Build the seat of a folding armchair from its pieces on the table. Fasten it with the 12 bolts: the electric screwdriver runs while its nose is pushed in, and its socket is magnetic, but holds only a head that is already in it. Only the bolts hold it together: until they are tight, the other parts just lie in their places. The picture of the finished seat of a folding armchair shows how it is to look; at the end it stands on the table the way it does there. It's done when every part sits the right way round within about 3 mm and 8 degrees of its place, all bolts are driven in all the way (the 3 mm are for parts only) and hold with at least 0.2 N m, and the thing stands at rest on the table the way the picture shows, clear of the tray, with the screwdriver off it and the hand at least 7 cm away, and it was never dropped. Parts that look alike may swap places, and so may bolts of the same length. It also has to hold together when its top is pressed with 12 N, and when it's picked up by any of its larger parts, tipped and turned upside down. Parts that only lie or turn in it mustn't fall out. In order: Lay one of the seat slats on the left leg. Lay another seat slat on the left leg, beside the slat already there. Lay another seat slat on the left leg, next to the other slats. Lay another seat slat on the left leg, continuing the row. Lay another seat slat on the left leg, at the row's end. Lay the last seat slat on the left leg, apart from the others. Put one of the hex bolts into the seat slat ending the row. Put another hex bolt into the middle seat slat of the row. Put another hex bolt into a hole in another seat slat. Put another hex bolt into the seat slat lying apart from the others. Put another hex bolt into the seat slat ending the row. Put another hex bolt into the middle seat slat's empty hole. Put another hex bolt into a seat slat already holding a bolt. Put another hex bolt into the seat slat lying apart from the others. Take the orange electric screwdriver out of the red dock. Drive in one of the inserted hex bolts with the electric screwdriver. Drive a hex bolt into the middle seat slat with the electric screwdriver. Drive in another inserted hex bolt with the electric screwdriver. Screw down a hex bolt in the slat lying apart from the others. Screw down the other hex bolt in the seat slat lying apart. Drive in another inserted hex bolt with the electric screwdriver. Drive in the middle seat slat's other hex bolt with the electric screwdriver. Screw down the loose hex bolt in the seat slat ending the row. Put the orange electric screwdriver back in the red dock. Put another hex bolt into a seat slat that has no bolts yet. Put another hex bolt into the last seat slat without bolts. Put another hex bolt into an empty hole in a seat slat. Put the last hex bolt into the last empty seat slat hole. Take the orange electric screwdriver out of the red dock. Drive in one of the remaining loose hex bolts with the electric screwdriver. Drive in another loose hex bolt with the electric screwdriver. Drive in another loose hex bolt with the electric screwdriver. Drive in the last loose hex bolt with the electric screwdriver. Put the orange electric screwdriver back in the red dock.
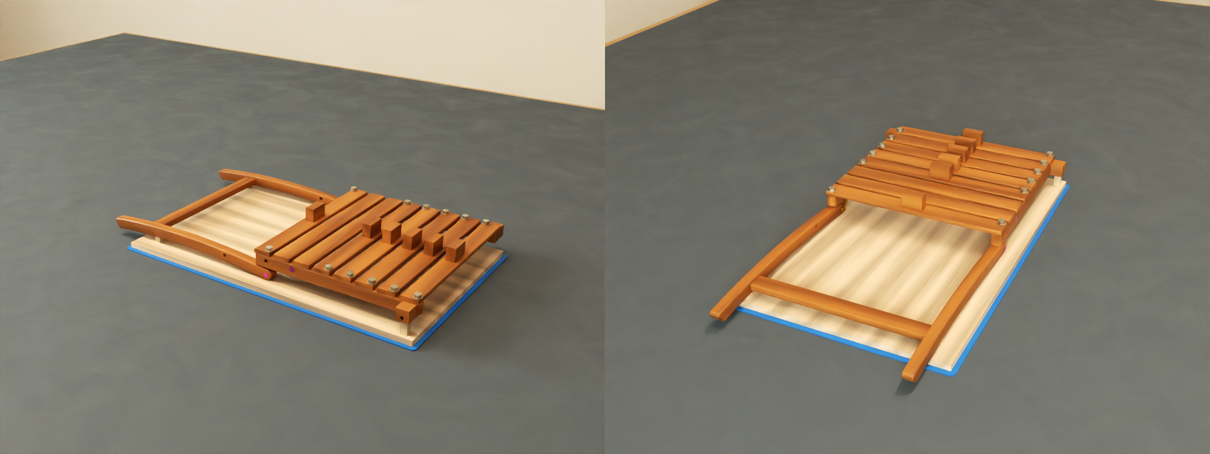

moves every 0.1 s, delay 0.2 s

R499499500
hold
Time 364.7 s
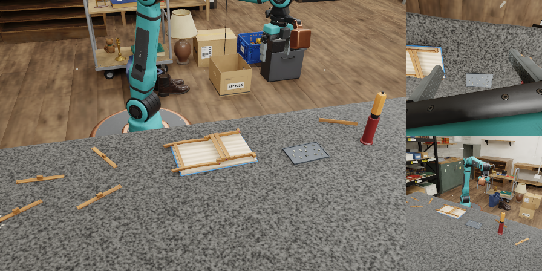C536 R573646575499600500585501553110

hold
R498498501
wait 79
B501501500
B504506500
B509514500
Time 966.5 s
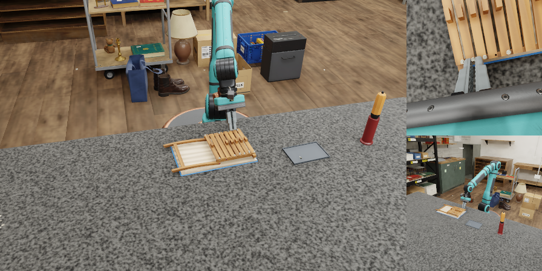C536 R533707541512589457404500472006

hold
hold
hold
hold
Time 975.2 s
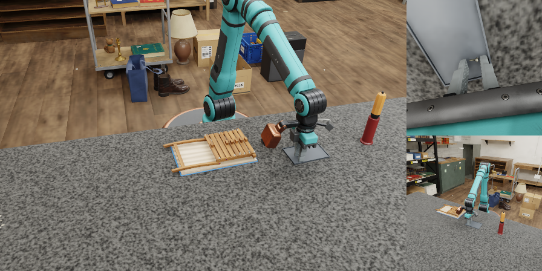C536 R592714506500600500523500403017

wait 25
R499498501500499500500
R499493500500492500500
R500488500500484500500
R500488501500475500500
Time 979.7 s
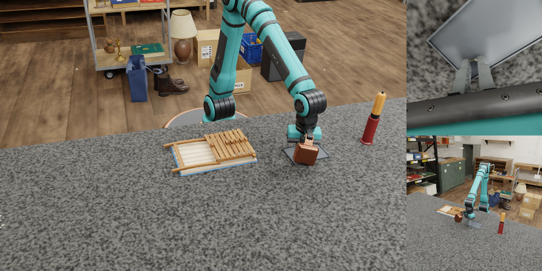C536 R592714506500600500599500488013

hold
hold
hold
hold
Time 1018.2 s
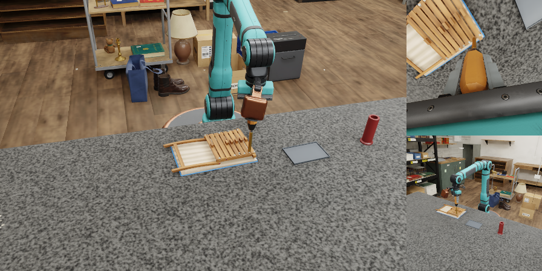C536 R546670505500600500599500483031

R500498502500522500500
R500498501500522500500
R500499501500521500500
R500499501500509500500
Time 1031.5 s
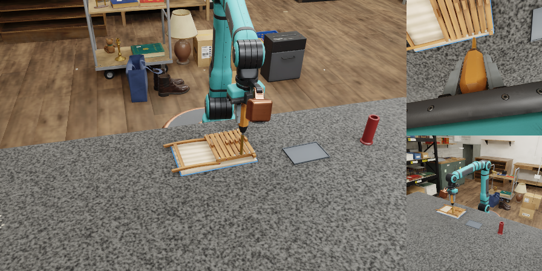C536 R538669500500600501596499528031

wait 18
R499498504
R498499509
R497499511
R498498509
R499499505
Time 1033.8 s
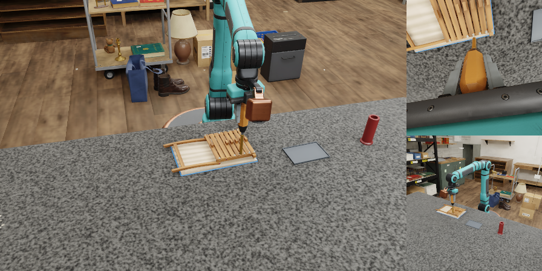C536 R537669501500600500596499528031

R500501502
R500502502
hold
R500499502500504500500
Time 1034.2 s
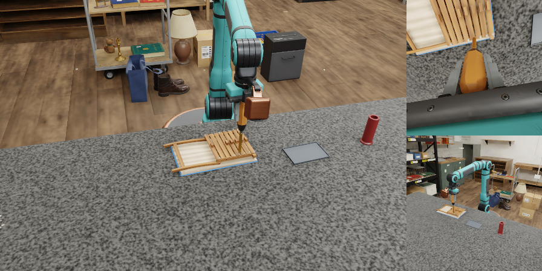C536 R537670503500600500596500528031

R500499501500512500500
R500499501500519500500
R500499501500522500500
R500499501500522500500
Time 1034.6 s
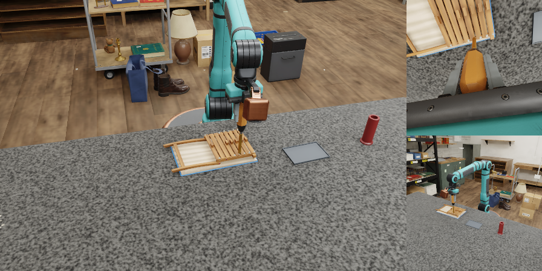C536 R537670503500600501598499522031

R500499501500522500500
R501499501500522500500
R501498501499522500500
R500498501499522500500
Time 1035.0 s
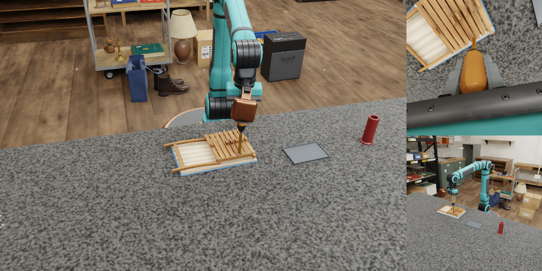C536 R536670503501600501599499489031

R500498501499522500500
R500498501500522500500
R501498502500522500500
hold
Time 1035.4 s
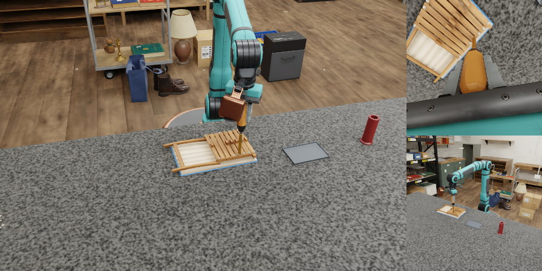C536 R536670503500600500592500461031

R500498501500498500500
R500498501500484500500
R501499500500478500500
R501498500499478500500
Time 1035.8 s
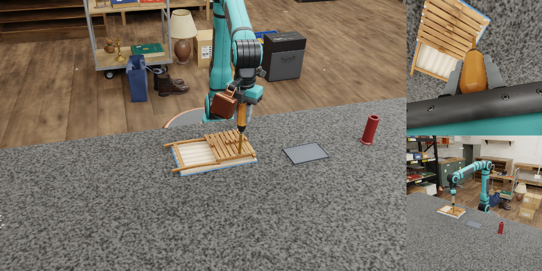C536 R537670503500600500586500449031

R501498499499478500500
R501498500500478500500
R501498501500478500500
R500499502499478500500
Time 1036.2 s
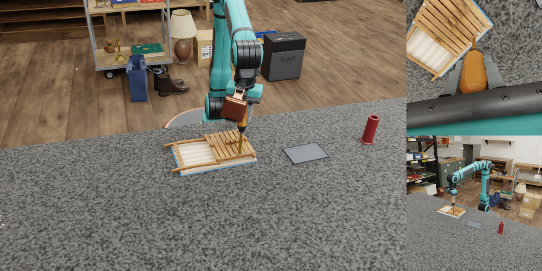C536 R537670502500600500597500475031

R499499502499478500500
R499499501500478500500
R500498500500478500500
R501498501500482500500
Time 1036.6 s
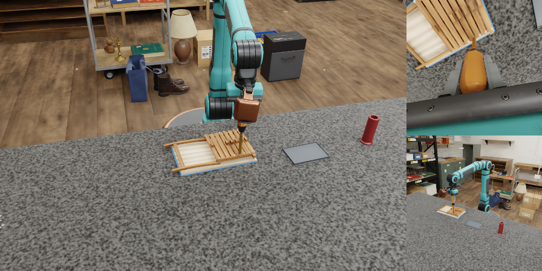C536 R537670503501600500600499508031

hold
hold
hold
hold
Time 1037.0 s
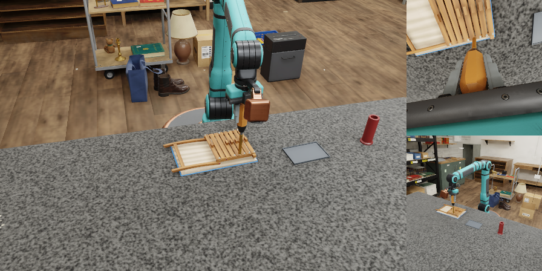C536 R537671502501600500596499528031

hold
hold
R500499501
R500502502
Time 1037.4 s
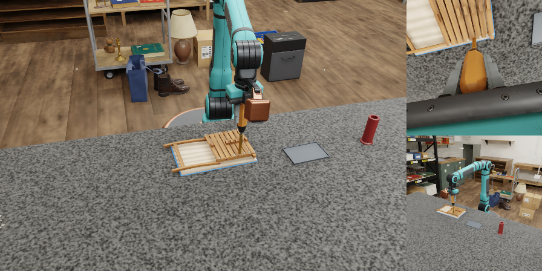C536 R537671502501600500596499527031

R500504502
R501505502
R501503501
R501501501
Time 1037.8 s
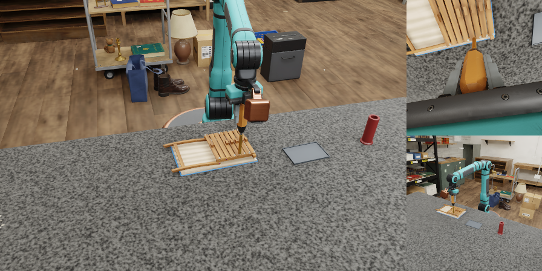C536 R537671503501600500596499527031

hold
R500501501
R500502501
hold
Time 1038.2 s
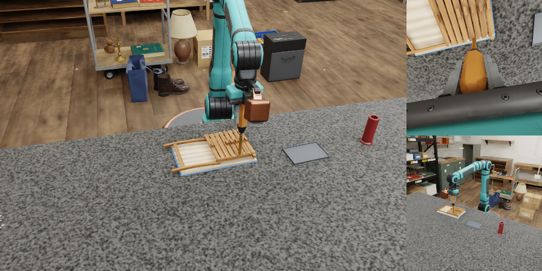C536 R537671503500600500596500527031

hold
hold
hold
hold
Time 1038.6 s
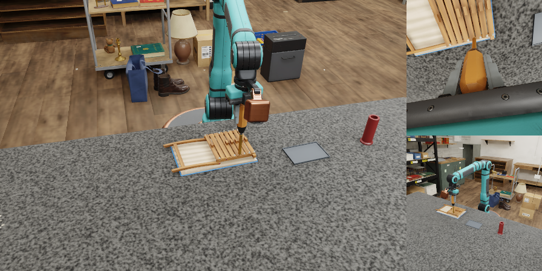C536 R537671503501600500596499527031

hold
hold
hold
hold
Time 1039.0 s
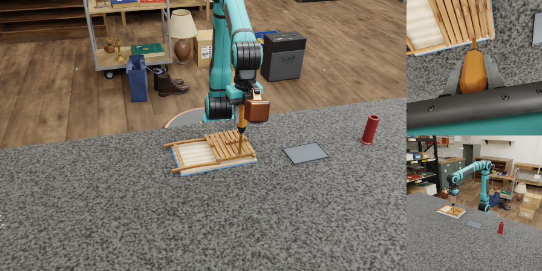C536 R537671503500600500596499527031

hold
hold
hold
hold
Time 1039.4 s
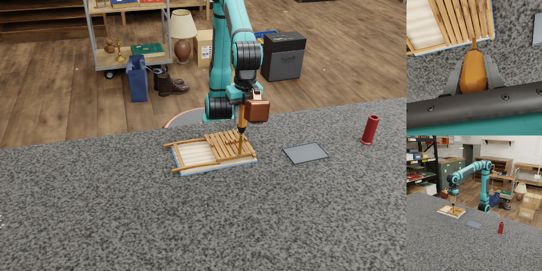C536 R537671503501600500596499527031

hold
R500502501
R500503501
hold
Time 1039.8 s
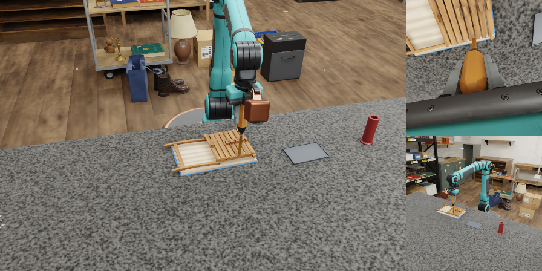C536 R537672503501600500596499527031

hold
R501501501
hold
hold
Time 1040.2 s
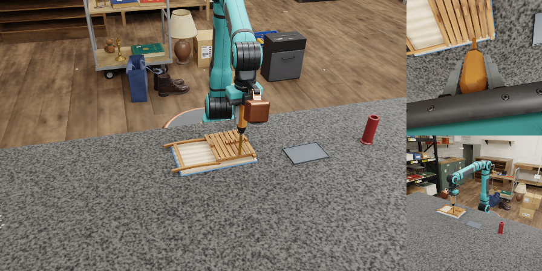C536 R537672503501600500596499527031

R500502501
hold
hold
hold
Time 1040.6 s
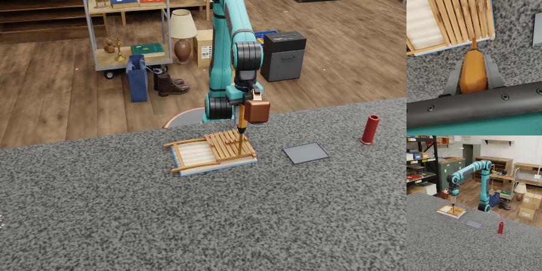C536 R537672503500600500596499527031

hold
hold
R500502501
hold
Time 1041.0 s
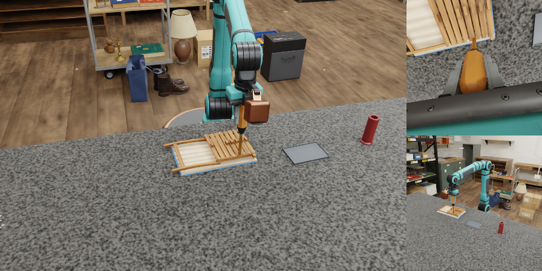C536 R537672503501600500596499527031

hold
hold
hold
hold
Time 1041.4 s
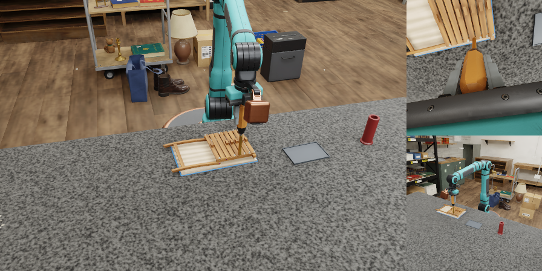C536 R537672503501600500596499527031

R501501501500500500500
hold
hold
hold
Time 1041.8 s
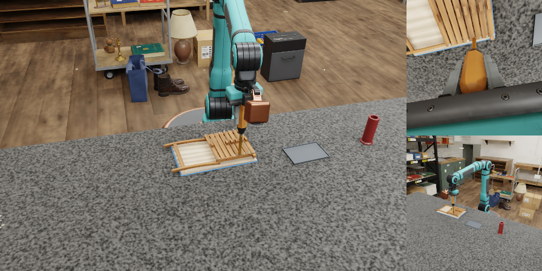C536 R537672503501600500596499528031

hold
hold
hold
R500501501
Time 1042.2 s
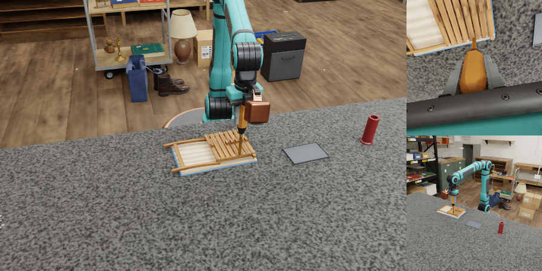C536 R537672503500600500596500528031

R500494502
R500481502
R500477502
R500481502
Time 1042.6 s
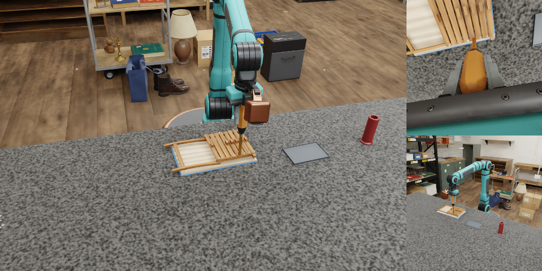C536 R537671503500600500596500528031

hold
hold
R500498501
hold
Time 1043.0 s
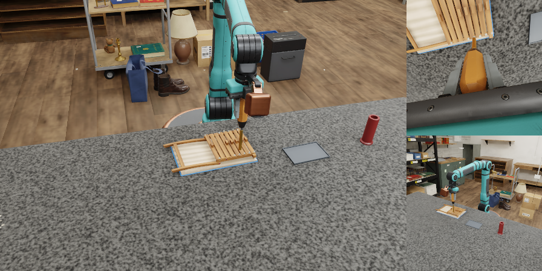C536 R537666503501600500596499528031

hold
hold
hold
hold
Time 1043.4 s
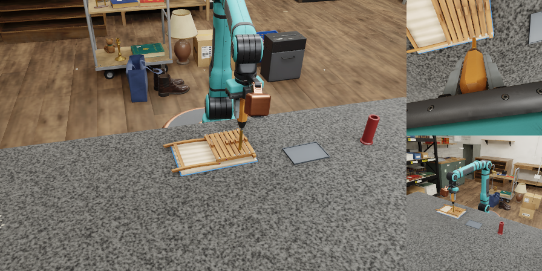C536 R537666503501600500596499528031

hold
hold
hold
hold
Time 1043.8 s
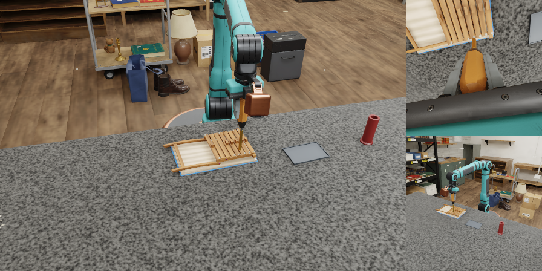C536 R537666503501600500596499528031

hold
hold
hold
hold
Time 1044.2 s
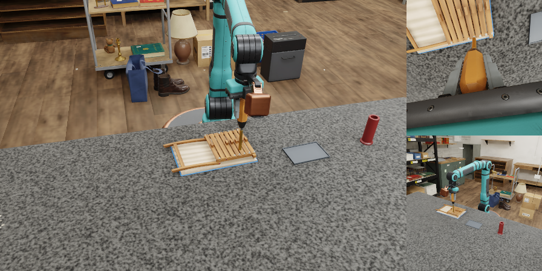C536 R537666503501600500596499528031

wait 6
R500496503
R497487510
R494476519
R490466530
R487464538
R484477545
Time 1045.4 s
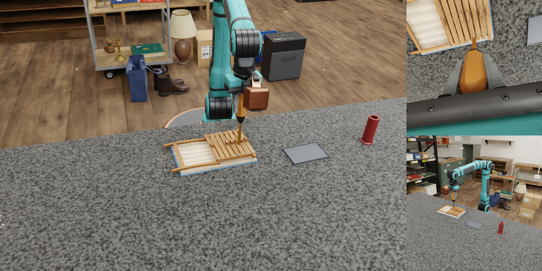C536 R535659508501600500596499528031

R483495548
R484518546
R486531539
R489535529500500501500
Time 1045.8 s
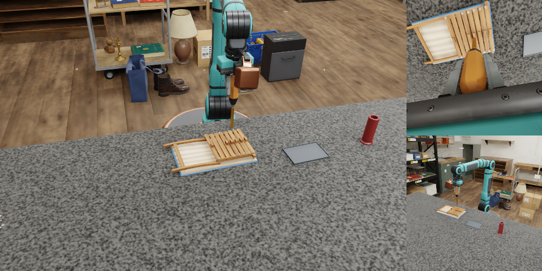C536 R529656525501600500596499528031

R493528520
R496516512
hold
hold
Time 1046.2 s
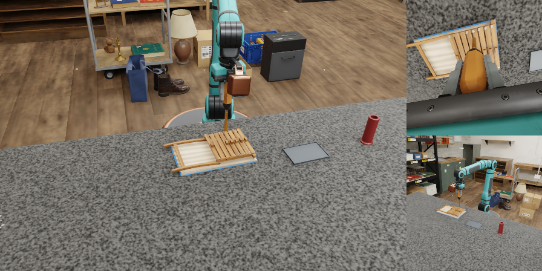C536 R526668534500600500596500528031

R500498500
hold
hold
hold
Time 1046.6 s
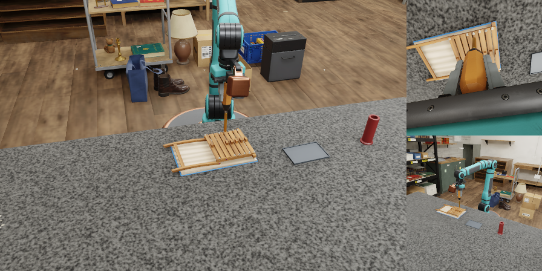C536 R526668534500600500596500528031

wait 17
R500498504
R499499509
R499500512
R499500510
R499501506
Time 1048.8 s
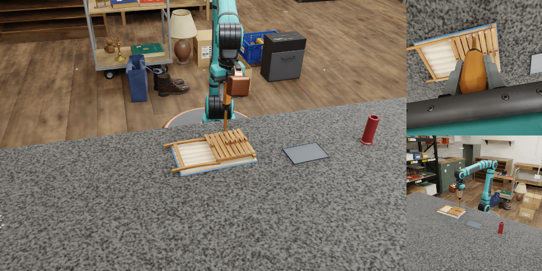C536 R525669536500600500596500528031

R499502502
R500502501
hold
R500499501
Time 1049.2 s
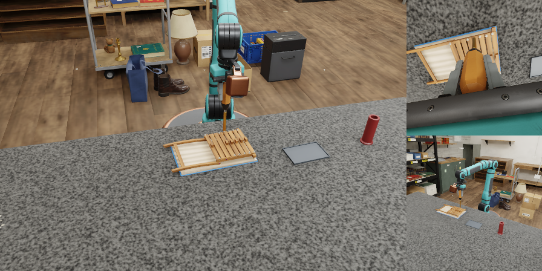C536 R525670537500600500596500528031

R500499501
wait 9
R499499501
R498499501
hold
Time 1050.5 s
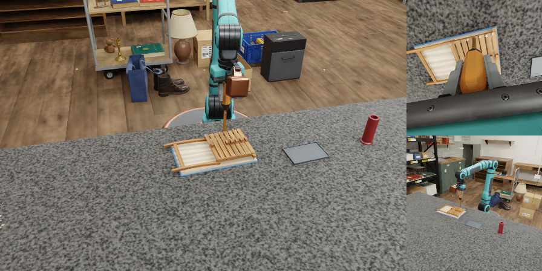C536 R525670537500600500596500528031

R499498501
R501498501
R500498502
hold
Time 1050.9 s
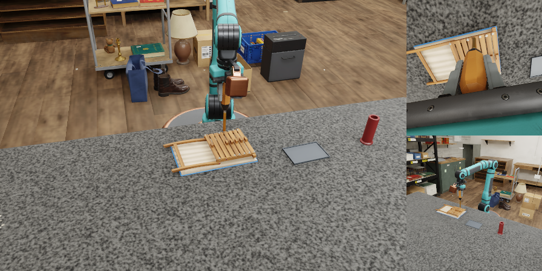C536 R525670537500600500596500528031

R499499501
hold
hold
hold
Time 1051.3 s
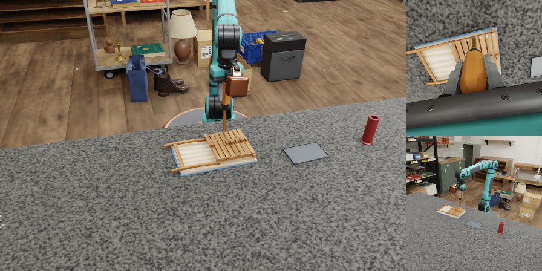C536 R525670537500600500596500528031

R500498501
hold
hold
hold
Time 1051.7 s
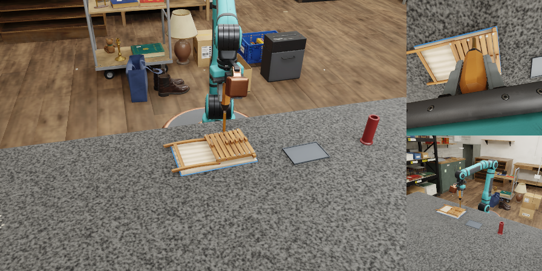C536 R525670537500600500596500528031

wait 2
R500499501
R500501501
R500503502
R500504502
hold
R500502501
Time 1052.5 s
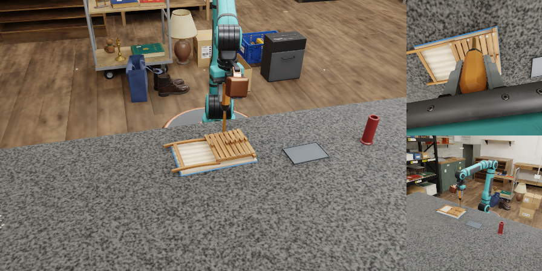C536 R525671537500600500596500528031

hold
hold
hold
hold
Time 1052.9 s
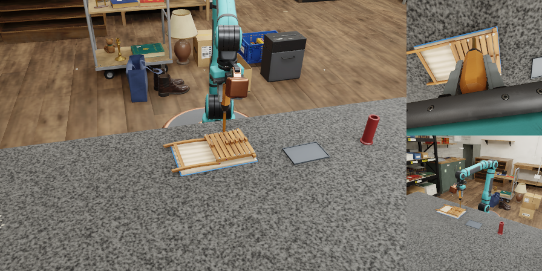C536 R525671537500600500596500528031

hold
hold
hold
hold
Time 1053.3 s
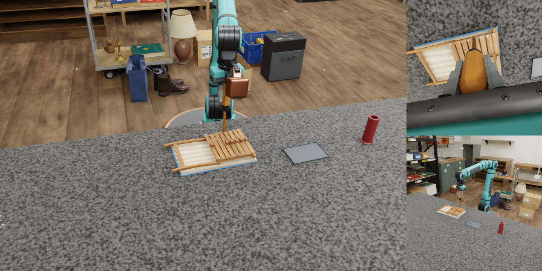C536 R525671537500600500596500528031

hold
hold
hold
hold
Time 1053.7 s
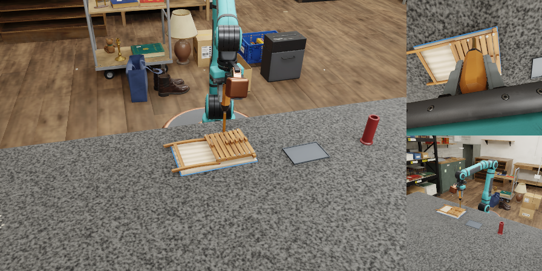C536 R525671537500600500596500528031

hold
hold
hold
hold
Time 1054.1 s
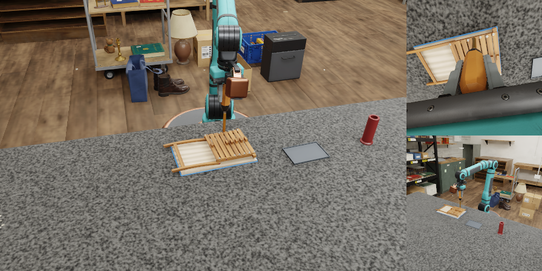C536 R525671537500600500596500528031

R500502501
R500503501
hold
hold
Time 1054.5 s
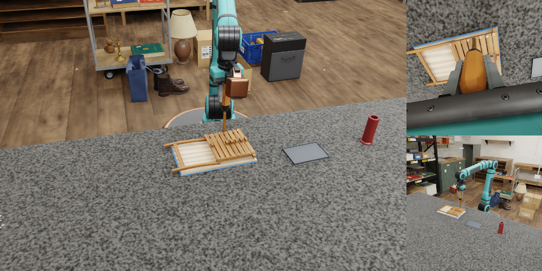C536 R525671537500600500596500528031

hold
hold
hold
R500502501
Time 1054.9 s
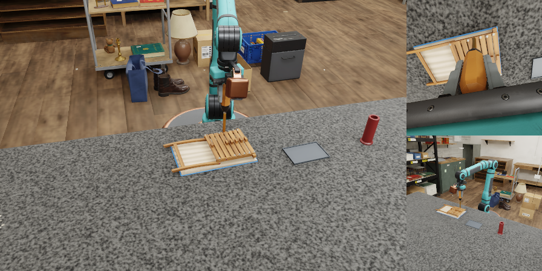C536 R525672537500600500596500528031

hold
R500503501
hold
R500502501
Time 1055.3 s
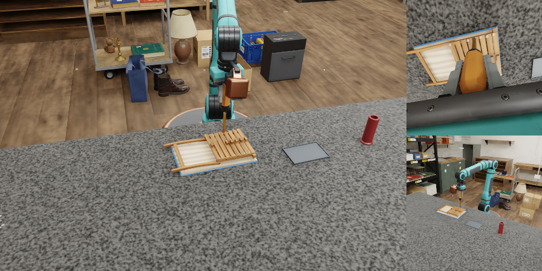C536 R525672537500600500596500528031

hold
hold
hold
hold
